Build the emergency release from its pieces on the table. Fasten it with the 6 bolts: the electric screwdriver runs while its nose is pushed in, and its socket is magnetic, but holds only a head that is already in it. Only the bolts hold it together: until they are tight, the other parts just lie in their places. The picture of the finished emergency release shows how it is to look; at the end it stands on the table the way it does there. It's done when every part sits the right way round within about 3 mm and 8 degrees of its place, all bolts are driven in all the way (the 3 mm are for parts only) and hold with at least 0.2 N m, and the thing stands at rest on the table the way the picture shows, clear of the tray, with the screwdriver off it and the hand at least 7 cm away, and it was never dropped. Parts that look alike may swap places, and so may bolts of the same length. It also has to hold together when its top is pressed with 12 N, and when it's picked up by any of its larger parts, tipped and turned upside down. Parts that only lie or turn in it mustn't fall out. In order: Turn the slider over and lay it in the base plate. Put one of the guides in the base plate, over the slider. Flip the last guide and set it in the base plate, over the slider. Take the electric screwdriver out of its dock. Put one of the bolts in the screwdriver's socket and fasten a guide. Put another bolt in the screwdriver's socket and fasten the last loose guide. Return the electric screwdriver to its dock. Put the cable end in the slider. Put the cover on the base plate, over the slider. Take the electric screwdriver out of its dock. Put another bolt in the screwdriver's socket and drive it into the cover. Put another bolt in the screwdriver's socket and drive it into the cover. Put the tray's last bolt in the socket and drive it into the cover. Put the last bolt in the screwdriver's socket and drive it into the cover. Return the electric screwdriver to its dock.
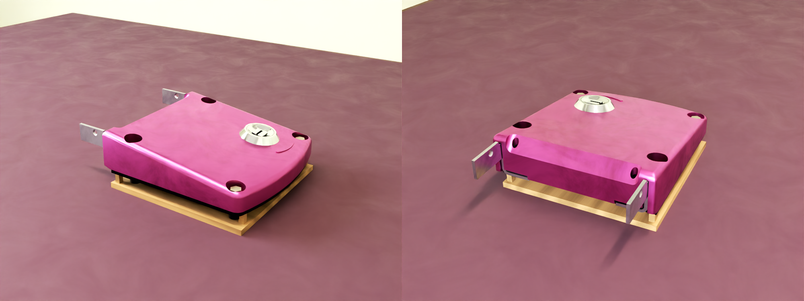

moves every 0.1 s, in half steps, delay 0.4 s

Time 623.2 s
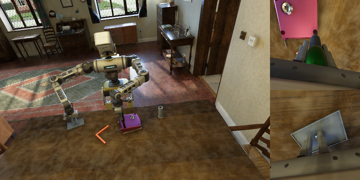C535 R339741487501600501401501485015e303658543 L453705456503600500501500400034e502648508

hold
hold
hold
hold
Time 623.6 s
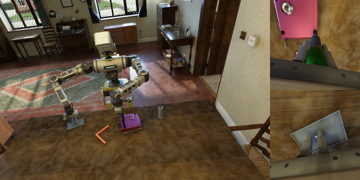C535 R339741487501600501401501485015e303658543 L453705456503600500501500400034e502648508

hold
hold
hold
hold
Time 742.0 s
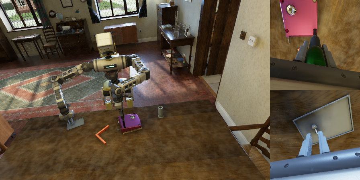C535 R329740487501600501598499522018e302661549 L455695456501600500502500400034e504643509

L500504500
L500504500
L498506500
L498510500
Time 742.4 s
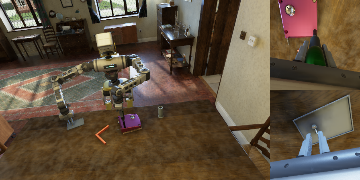C535 R329740487501600501598499522018e302661549 L455698456501600500502500400034e504645509

L500510500
L500506500
hold
hold
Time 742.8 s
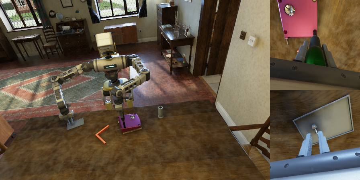C535 R329740487501600501598499522018e302661549 L455699456501600500502500400034e504645509

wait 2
L500502500
L500508500
L500514500
L500518500
hold
L500514500
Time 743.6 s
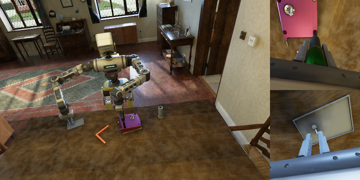C535 R329740487501600501598499522018e302661549 L455701456501600500502500400034e504646509

hold
L500516500
hold
L500516498
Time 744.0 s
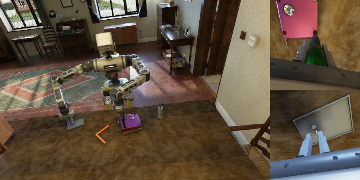C535 R329740487501600501598499522018e302661549 L455702457501600500502500400034e504647508

hold
L502516500
L502516500
hold
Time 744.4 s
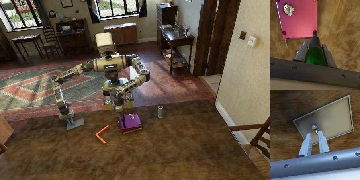C535 R329740487501600501598499522018e302661549 L455702457501600500502500400034e504647509

L500516498
L500516500
L500516500
hold
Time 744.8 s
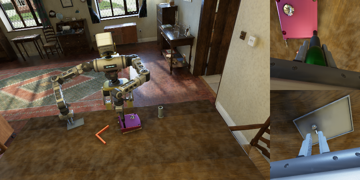C535 R329740487501600501598499522018e302661549 L455702457501600500502500400034e504647509

L502518498
hold
hold
L500516500
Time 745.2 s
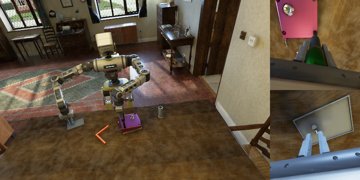C535 R329740487501600501598499522018e302661549 L454703457501600500502500400034e504647509

L500516500
L500516500
hold
L500518500
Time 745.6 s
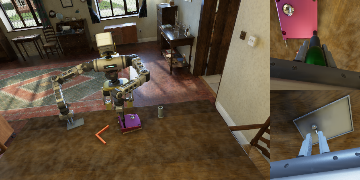C535 R329740487501600501598499522018e302661549 L455703456501600500502500400034e504648509

hold
hold
hold
hold
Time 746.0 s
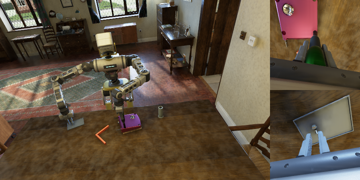C535 R329740487501600501598499522018e302661549 L455703457501600500503500400034e504648509

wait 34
L502516498
R502510500500504500500 L502504498
R502522500500510502500 L502488498
R504526501500512502500 L500474498
R504524503500510500500 L499462496
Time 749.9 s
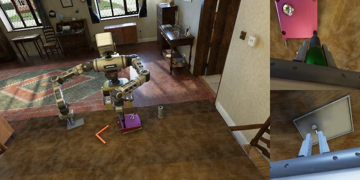C535 R329740487501600501598499522018e302661549 L454703457501600500502500400034e504648509

R502518502 L498450498
R500514502 L498454500
R500508500 L500458502
R500504500 L502464502
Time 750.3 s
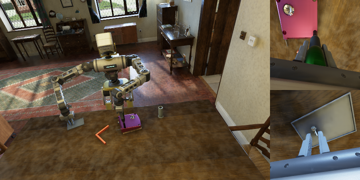C535 R330743487500600500599500516018e303663549 L455701456501600501502501400034e504647509

L502476502
L500490500
hold
hold
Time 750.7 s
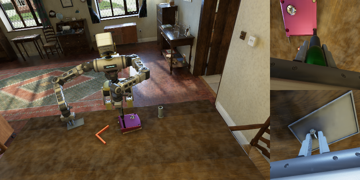C535 R330747487500600501599500514018e303664548 L454690456501600500502500400034e503641508

R500500500500500500495
hold
R500500500500500500495
hold
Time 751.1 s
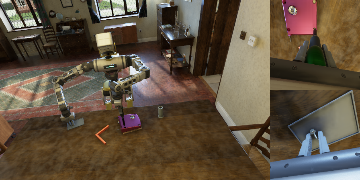C535 R330747487500600501599500514018e303664548 L455688456501600500502500400034e503640508

R500500500500500500497
hold
R500500500500500500497
hold
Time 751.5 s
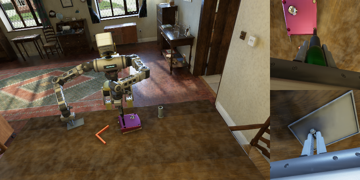C535 R330747487500600501599500514009e303664548 L455688456501600500502500400034e503640508

hold
R500500502500500500505
hold
hold
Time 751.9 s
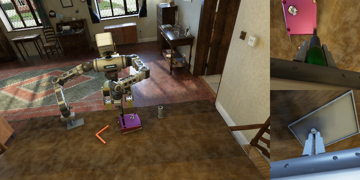C535 R330747487500600501599500514005e303664548 L455689456501600500502500400034e503640508

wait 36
R500494500500500500490 L497496508
R498480500 L490494521
R504466501502502498500 L477488541
R515458505507504497500 L463484560
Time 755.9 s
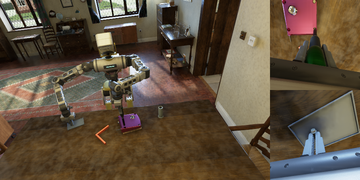C535 R330747487500600501599500514005e303664548 L455689456501600500502500400034e503640508

R535462510513508496500 L452482575500502500500
R554478518522514492500e513514474 L448482584
R566490520528518489500 L444482586
R568494518530518489500 L441482583
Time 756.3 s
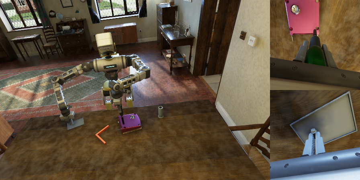C535 R331742487501600502599499513005e303662549 L451687462501600500502500400034e505640509

R568494518530518489500 L440484585
R570494519528518489500 L444486588
R570494517528520489500 L446486588
R572496519529520487500 L448486584
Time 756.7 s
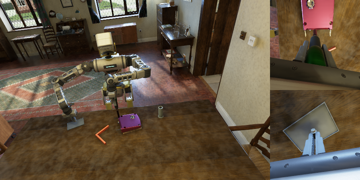C535 R340737490507599515600493504005e305665544 L441684478501600499501499400034e505639509

R572496519529518487500 L455486571
R572492519528518489500 L469490549
R570490517528518489500 L483494529
R568492516528520489500
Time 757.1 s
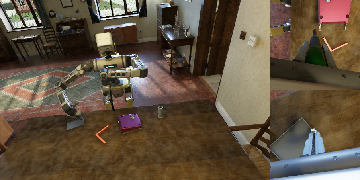C535 R355736494518592535598485487005e311672537 L429681496501600500501500400034e499637508

R568492516528520489500
R568492518528518489500
R568490516529518487500 L500498500
R569490514529520487500
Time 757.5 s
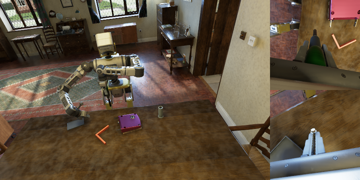C535 R373734499534579552593481468005e319680531 L421679508501600500501500400034e492635507

R571490515528520489500
R573488515528518489500
R573488515528518489500
R571488513528520489500
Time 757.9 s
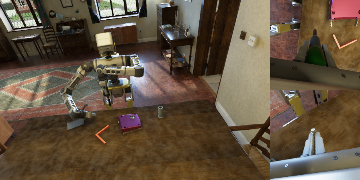C535 R386732502546565560587482454005e324684529 L421679508501600500501500400034e492635507

R571490513528520489500
R569490512529520487500
R565490512528518489500
R559490510526516490500
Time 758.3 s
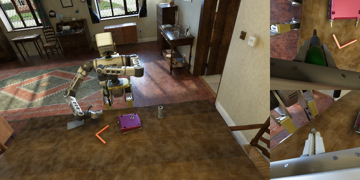C535 R401730505559547565578487439005e330690529 L421679508501600500501500400034e492635507

R547486508520514491500
R526480503
R508480499502502498500
R500488498
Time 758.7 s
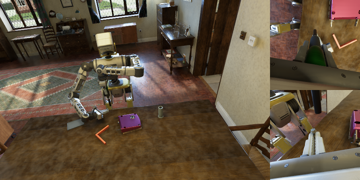C535 R417727508573525564566497425005e338698531 L421679508501600500501500400034e492635507

hold
hold
hold
hold
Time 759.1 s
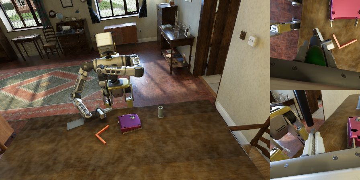C535 R422724508577519561563500422005e338699531 L421679508501600500501500400034e492635507

hold
hold
hold
R500498500
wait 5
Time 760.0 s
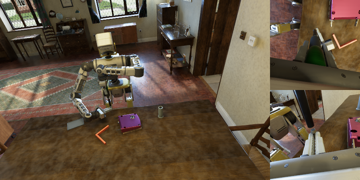C535 R422724508577519562563500422005e338699531 L421679508501600500501500400034e492635507

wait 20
R500498502
R501492506
R501490506
hold
R500498500
hold
hold
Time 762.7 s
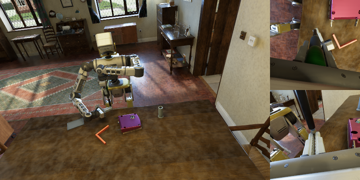C535 R422722509576519562563500422005e338698531 L421679508501600500501500400034e492635507

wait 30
R500498502
R500496502
R500496502
hold
R500496500
hold
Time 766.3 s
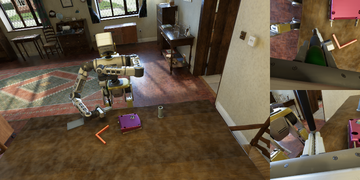C535 R422722509576519562563500422005e337698532 L421679508501600500501500400034e492635507

R500496498
R500494498
hold
R502492500
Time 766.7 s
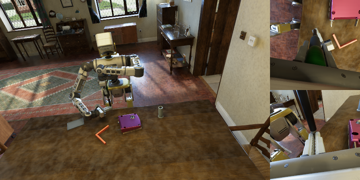C535 R422721509576519562563500422005e337698532 L421679508501600500501500400034e492635507

R502490500
hold
hold
R500494500
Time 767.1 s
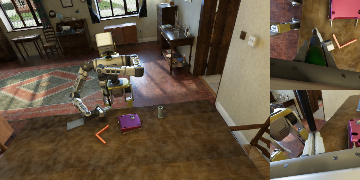C535 R422721509576519562563500422005e337698532 L421679508501600500501500400034e492635507

hold
hold
hold
hold
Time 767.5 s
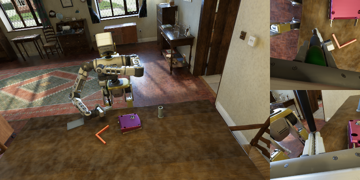C535 R423720509576519562563500422005e337698531 L421678508501600500501500400034e492634507

hold
hold
hold
hold
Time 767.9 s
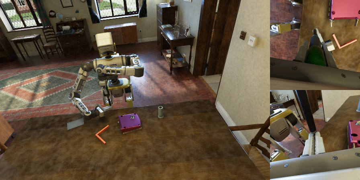C535 R422720509576519562563500422005e337698531 L421679508501600500501500400034e492634507

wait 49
R502500500
R502504502
R500504502
R500506502
R500506500
R500506502
hold
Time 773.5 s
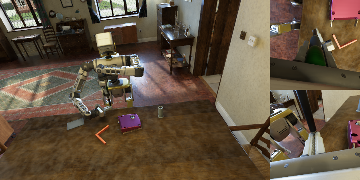C535 R423720509576519562563500422005e337698532 L422679508501600500501500400034e492634507

R500504500
hold
hold
hold
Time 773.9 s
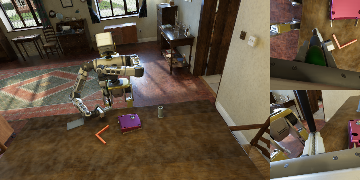C535 R423721509577518562563500422005e337698532 L421679508501600500501500400034e492635507

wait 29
R500500500502500498500
R500498500506500491500
R498498500509500485500
R498498500508500489500
R500500500503500494500
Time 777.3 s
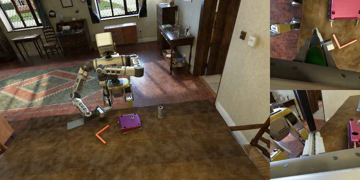C535 R423722509577519562563500422005e337698532 L421679508501600500501500400034e492635507

hold
hold
hold
hold
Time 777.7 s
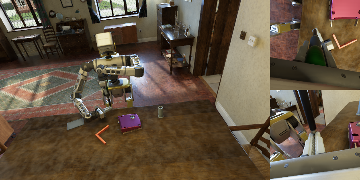C535 R422721509578509562563500422005e339700532 L421679508501600500501500400034e492635507

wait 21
R502498500
R502498498
hold
hold
hold
hold
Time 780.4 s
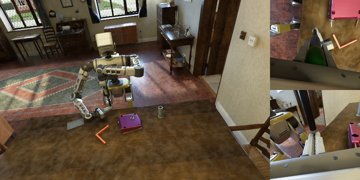C535 R423721509578509562563499422005e339700532 L421679508501600500501500400034e492635507

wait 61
R498500502
R498498502
hold
R500498500
R500496500
hold
R500496500
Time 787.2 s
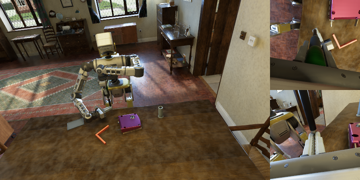C535 R422721509578509562563499422005e339700532 L421679508501600500501500400034e492635507

hold
R500496500
R502494500
R502492500
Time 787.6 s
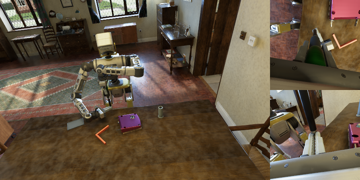C535 R422721509578509562563499422005e339700532 L421679508501600500501500400034e492635507

R500492500
R500492500
hold
hold
hold
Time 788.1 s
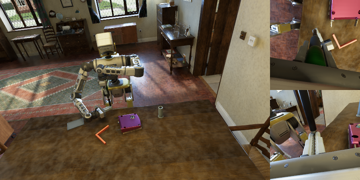C535 R423720509578510562563499422005e339700532 L421679508501600500501500400034e492635507

hold
hold
hold
hold
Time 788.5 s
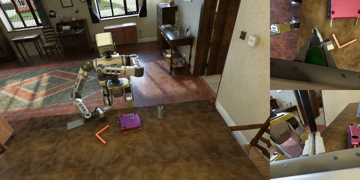C535 R423720509578510562563499422005e339700532 L421678508501600500501500400034e492634507

L502506500500500500500
hold
hold
L500504502
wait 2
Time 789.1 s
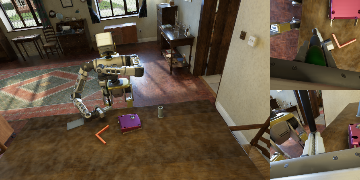C535 R423720509578510562563499422005e339700532 L421679508500600500501500400034e493635507

hold
hold
hold
hold
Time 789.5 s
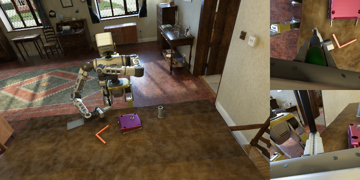C535 R423720509578510562563499422003e339700532 L421679508501600500501500400034e492635507

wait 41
R500500500
R500504498
R500506500
R500508502
R500508502
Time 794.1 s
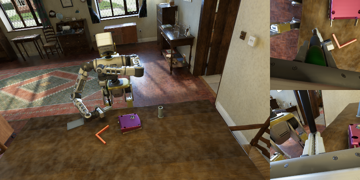C535 R423720509578510562563499422005e339700532 L421679508501600500501500400034e492635507

R498506500
R498504500
hold
hold
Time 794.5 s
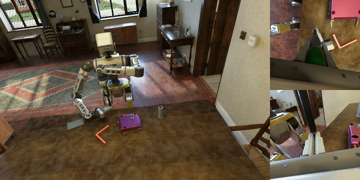C535 R423721509578509562563499422005e339700532 L421679508501600500501500400034e492635507

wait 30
R500500500502500500500
R502496500507500495500
R502494500510500492500
R500496500507500493500
R500498500
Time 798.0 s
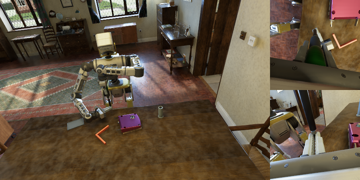C535 R422721509578509562563499422005e339700532 L421679508501600500501500400034e492635507

hold
hold
hold
hold
